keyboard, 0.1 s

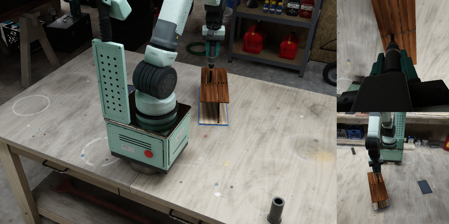R 188 720 1457, 0 100 1, 100 0 -8, 31. Camera 1003, -1 58 81, 100 1 0

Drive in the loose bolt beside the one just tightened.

> x31
